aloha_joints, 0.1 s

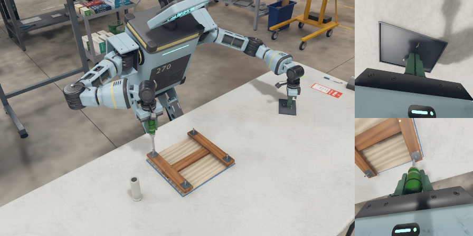R joints 98 73 -73 129 -93 94 -117, 379 -325 179, 0 0 -100, -12 -99 0, 31. L joints 76 54 -55 64 70 -82 -135, 542 514 15, 0 0 -100, -65 76 0, 2. Torso joints 422. Base. Camera 1406 -919 1122, -65 47 -60, 61 79 -4
[1.330, 0.948, -0.961, 1.116, 1.220, -1.434, -2.360, 0.01, 1.716, 1.270, -1.276, 2.255, -1.623, 1.637, -2.047, 0.29, 0.422, 0.000, 0.000, 0.000]

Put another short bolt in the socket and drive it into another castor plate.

[1.332, 0.947, -0.961, 1.115, 1.220, -1.436, -2.360, 0.00, 1.711, 1.271, -1.280, 2.255, -1.631, 1.631, -2.047, 0.00, 0.422, 0.000, 0.000, 0.000]
